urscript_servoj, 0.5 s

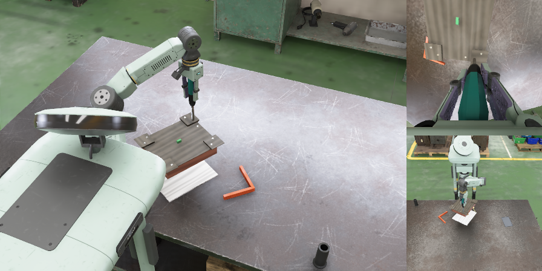R joints -42 112 70 78 71 113 160, 752 -10 326, 0 -1 -100, 42 91 -1, 27. Torso joints 617. Base. Camera -530 -610 1448, 67 29 -69, 39 -92 -1
servoj([-0.7324, 1.9528, 1.2147, 1.3692, 1.2376, 1.9662, 2.7989])
rq_move(198)
set_torso([0.617])
set_base([0.000, 0.000, 0.0000])

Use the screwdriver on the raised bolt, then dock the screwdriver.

servoj([-0.7359, 1.9390, 1.2223, 1.3858, 1.2445, 1.9560, 2.7951])
rq_move(255)
set_base([0.000, 0.000, -0.0001])
